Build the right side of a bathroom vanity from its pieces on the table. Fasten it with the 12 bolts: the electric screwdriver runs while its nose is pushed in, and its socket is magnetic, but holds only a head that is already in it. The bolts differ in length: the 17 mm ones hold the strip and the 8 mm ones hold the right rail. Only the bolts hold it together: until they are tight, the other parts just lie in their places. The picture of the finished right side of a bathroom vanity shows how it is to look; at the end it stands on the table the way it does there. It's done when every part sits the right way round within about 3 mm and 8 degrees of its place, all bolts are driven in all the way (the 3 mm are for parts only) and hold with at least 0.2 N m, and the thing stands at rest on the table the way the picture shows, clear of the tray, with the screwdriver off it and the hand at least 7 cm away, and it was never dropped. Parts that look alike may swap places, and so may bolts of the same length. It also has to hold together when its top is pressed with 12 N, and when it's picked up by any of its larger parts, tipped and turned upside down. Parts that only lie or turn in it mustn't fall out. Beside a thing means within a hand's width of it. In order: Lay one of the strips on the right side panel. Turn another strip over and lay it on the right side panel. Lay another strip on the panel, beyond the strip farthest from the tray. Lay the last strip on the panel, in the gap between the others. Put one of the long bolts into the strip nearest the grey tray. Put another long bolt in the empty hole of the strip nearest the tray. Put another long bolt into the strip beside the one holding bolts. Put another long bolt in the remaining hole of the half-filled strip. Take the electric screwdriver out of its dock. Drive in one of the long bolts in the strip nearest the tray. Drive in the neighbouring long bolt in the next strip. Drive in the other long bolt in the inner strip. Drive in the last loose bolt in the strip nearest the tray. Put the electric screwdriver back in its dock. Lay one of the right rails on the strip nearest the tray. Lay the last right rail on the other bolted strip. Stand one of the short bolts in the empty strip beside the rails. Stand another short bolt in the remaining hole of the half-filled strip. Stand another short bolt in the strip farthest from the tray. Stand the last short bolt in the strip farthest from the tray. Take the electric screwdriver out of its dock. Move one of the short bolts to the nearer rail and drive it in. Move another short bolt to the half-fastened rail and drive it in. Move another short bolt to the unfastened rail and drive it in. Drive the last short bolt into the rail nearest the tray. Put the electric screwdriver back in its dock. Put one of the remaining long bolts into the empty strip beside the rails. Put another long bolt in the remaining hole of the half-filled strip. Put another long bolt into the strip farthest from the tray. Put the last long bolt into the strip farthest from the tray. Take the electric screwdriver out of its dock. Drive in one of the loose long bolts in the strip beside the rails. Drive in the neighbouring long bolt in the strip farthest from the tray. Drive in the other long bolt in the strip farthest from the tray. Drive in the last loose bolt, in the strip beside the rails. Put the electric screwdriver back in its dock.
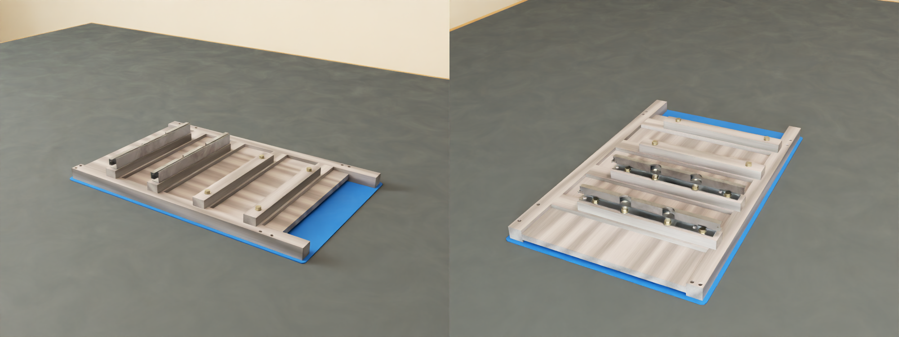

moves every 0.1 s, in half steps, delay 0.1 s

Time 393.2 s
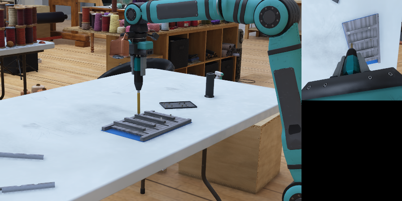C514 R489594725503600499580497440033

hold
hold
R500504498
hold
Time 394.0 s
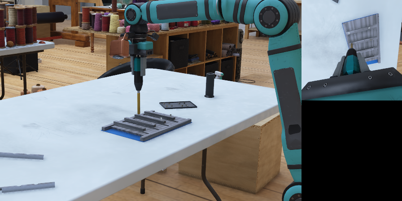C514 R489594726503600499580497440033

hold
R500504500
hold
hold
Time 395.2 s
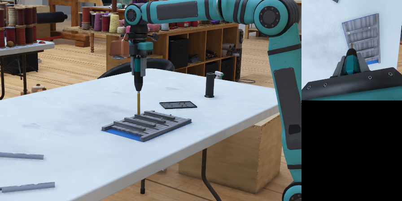C514 R489595726502600499580497440033

R500504498
hold
hold
R502504498
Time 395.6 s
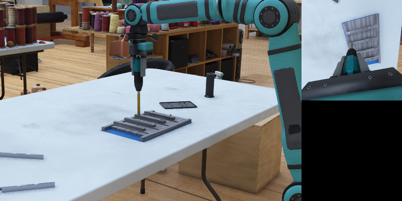C514 R489595726503600499580497440033

hold
R502504498
hold
R500504498
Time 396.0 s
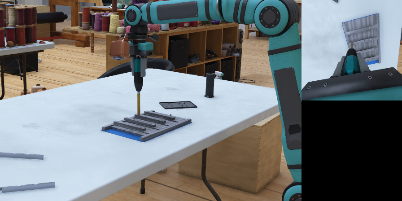C514 R489595726502600499580497440033

hold
R500506498
hold
hold
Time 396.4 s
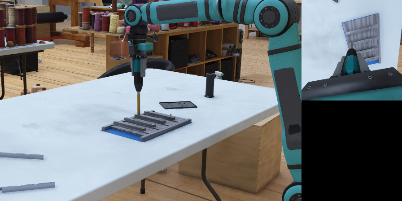C514 R489595725503600499580497440033

hold
hold
hold
hold
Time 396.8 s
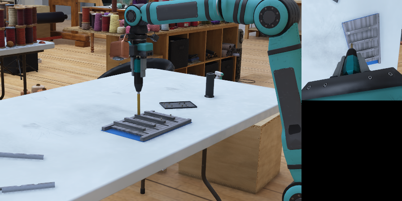C514 R489596725503600499580497440033

hold
hold
R502502500
R502500500
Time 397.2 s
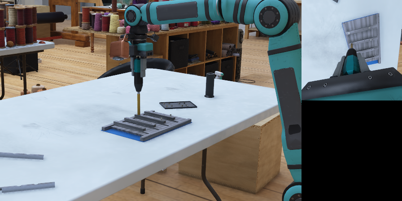C514 R489596725503600499580497440033

R502496498
R500494498
hold
hold
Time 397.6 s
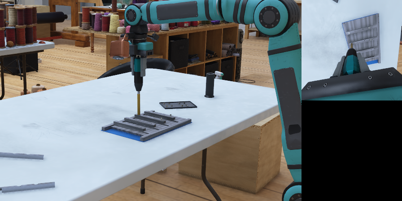C514 R489595726503600499580497440033

hold
hold
hold
hold
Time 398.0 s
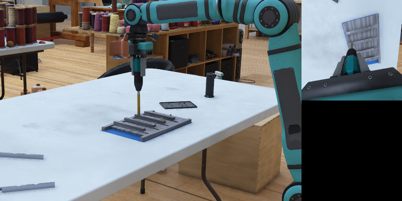C514 R489595726503600499580497440033

hold
hold
hold
hold
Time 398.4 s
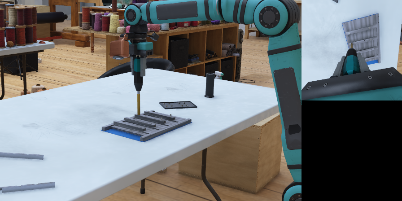C514 R489595725503600499580497440033

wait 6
R502498498500498502500
R502498498500496502500
R502494498500494502500
R500490500
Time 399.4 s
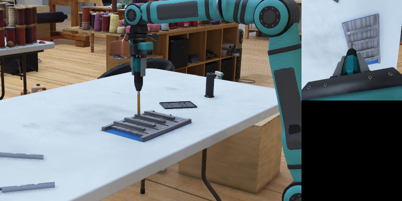C514 R489595725502600499580497441033

R500486500
R500482500
R502480498
R502484498
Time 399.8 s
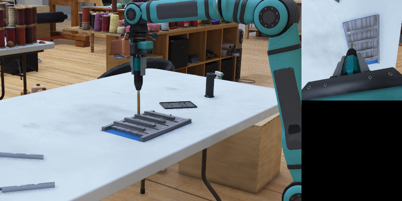C514 R489594726502600499581497442033

hold
hold
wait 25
R502486498
R505474495
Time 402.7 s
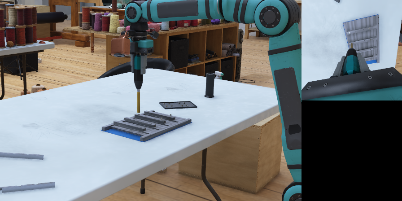C514 R489593726502600499581498442033

R521472483
R537476467
R556484450500502500500
R566490439
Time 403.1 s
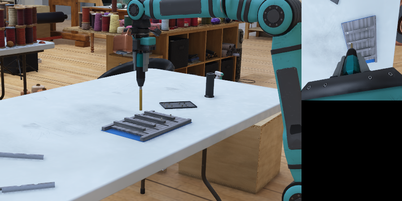C514 R492590723502600499581498442033

R570492436500504500500
R570494436
R565496441500504500500
R558496448
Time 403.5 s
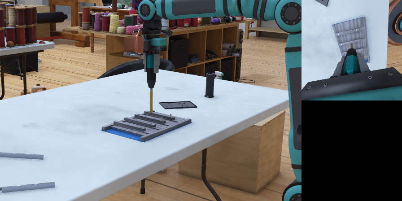C514 R503589713502600499580498440033

R544496460
R533496470
hold
R512496490
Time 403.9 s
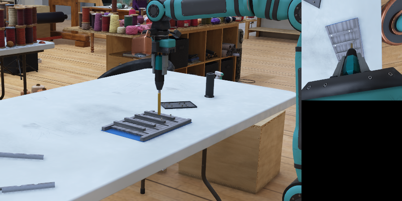C514 R509589707502600499580498440033

hold
hold
hold
hold
hold
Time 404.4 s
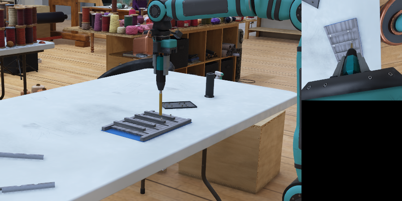C514 R510589706502600499580498440033

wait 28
R502498502
R505502509
R506506513
R508510513
R507510509
hold
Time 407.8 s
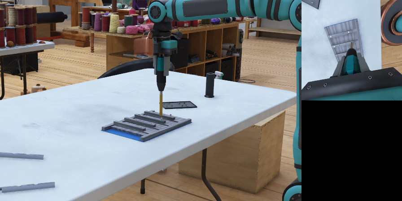C514 R511591708502600499580498440033

hold
hold
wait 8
R500498498
R502500498
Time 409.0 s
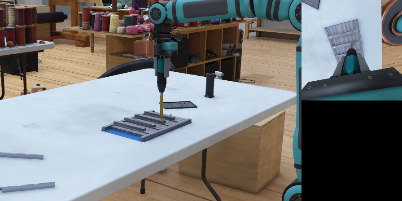C514 R511592709502600499580498440033

R502504498
R502504498
R502504498
hold
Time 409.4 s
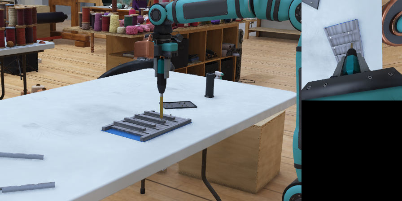C514 R511593709502600499580498440033

R500502498
hold
hold
R502496498
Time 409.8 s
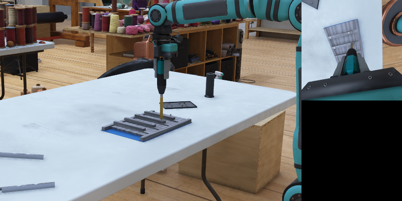C514 R511593709502600499580498440033

hold
hold
hold
hold
